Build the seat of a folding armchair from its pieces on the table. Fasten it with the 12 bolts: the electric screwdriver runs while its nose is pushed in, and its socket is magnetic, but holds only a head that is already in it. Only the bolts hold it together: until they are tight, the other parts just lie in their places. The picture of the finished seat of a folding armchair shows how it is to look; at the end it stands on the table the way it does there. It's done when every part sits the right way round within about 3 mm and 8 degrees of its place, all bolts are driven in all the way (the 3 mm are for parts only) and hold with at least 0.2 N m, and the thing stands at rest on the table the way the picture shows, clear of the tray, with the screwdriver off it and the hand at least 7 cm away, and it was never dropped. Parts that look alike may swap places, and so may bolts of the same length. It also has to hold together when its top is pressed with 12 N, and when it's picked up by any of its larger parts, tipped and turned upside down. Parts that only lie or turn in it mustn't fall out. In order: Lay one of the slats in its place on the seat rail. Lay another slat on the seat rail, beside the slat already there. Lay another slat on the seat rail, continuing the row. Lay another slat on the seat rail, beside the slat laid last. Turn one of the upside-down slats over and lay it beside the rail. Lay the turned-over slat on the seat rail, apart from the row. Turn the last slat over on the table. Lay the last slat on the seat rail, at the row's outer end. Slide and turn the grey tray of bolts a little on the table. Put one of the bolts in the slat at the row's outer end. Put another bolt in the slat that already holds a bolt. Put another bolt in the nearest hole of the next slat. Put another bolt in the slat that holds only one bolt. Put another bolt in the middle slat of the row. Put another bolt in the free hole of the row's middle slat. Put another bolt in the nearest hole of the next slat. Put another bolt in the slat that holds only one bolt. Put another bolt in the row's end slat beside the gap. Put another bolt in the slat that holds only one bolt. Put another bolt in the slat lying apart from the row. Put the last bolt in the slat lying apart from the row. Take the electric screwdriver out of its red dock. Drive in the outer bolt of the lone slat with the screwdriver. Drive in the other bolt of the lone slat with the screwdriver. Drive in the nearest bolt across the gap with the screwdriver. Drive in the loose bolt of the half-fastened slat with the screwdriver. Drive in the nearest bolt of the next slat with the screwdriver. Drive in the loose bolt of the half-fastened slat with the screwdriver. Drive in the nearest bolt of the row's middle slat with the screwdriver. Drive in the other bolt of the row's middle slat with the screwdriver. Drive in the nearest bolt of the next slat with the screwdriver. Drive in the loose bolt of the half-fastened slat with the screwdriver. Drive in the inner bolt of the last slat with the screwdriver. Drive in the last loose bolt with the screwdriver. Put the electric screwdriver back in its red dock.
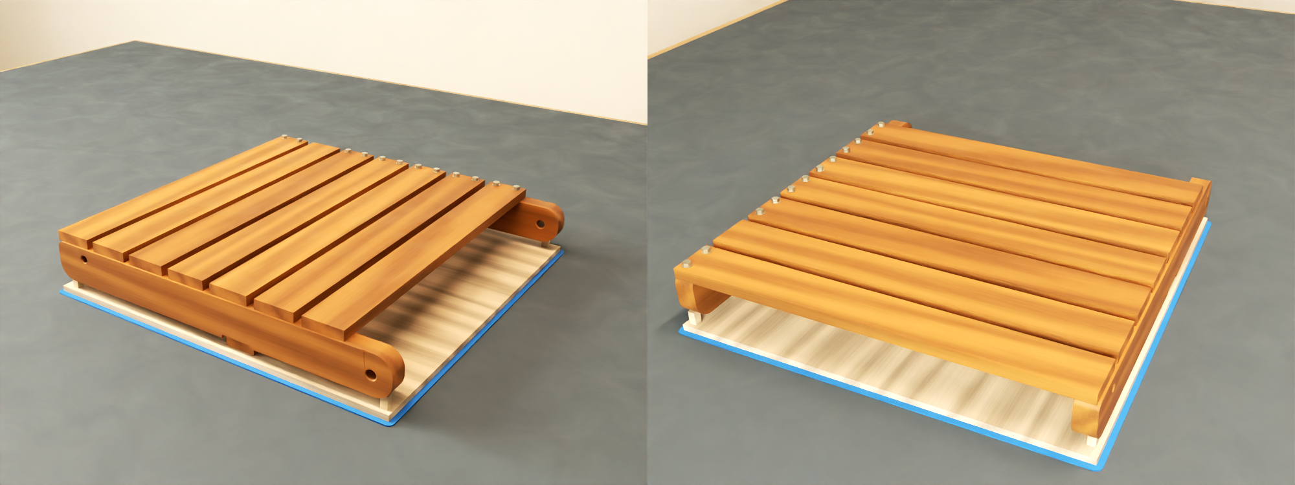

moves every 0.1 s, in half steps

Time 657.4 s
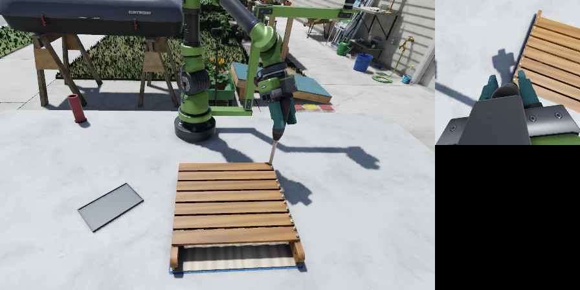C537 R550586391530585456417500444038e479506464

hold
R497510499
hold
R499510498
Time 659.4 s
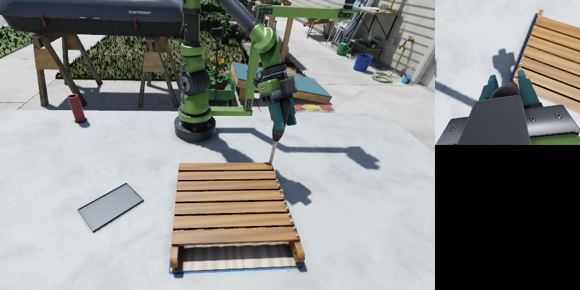C537 R550587391530585456418500443038e479506463

hold
hold
hold
hold
hold
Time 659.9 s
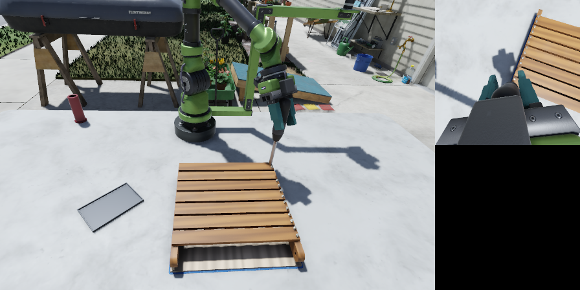C537 R550587391530585456417500444038e479506463

hold
hold
hold
hold
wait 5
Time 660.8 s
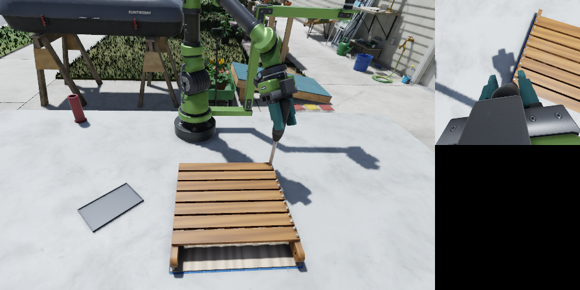C537 R550587391530585456417500444038e479506463

hold
hold
hold
R498510501
hold
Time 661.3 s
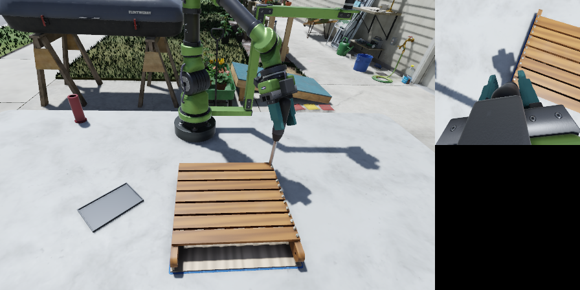C537 R550587391530585456417500444038e479506463

hold
hold
R497502499
R497492499
R500480494
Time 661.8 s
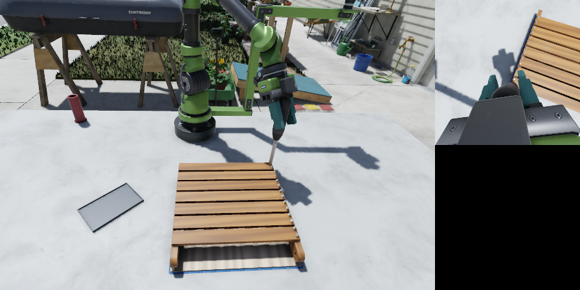C537 R550586391530585456417500444038e479506464

R503472486
R503474477
R501494476
R499504483
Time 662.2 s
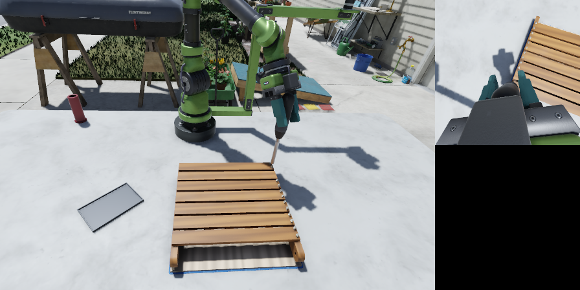C537 R550582387530585456417500444038e480506462

hold
hold
hold
R500498500
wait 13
R500500500
R500502500
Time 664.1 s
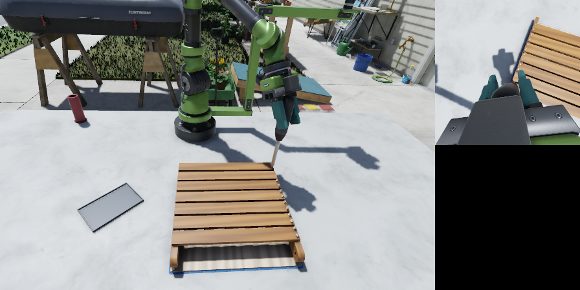C537 R550583386530585456417500444038e481506462

R498508501
R499514503
R499516503
R498518501
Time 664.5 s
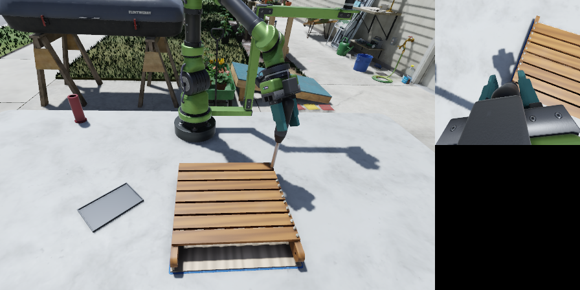C537 R550585386530585456417500444038e481506461

R500514500
hold
hold
R499510498
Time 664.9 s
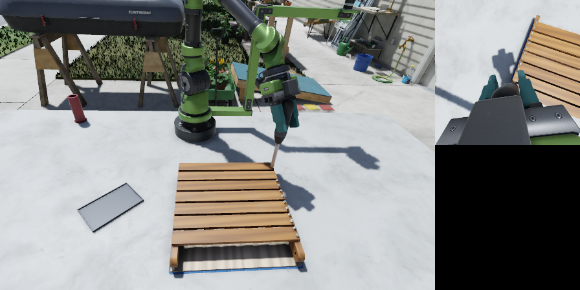C537 R550585386530585456417500444038e481506461

R497510499
hold
R498510501
hold
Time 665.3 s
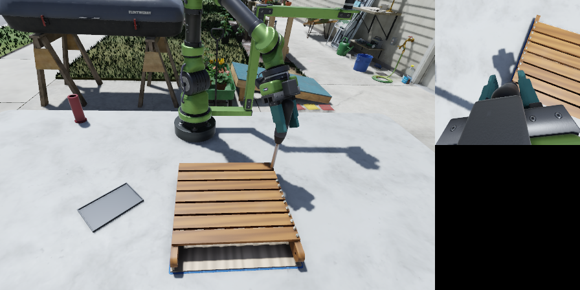C537 R550585386530585456417500444038e481506461

hold
R498510501
hold
R498510501
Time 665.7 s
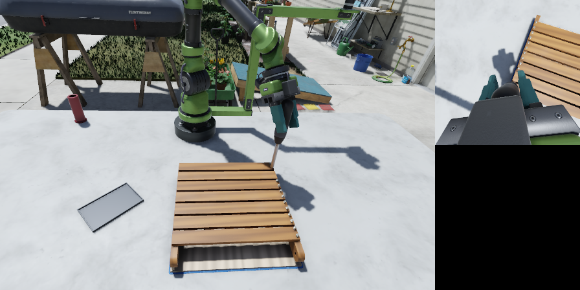C537 R550586386530585456417500444038e481506461

hold
R498510501
hold
hold
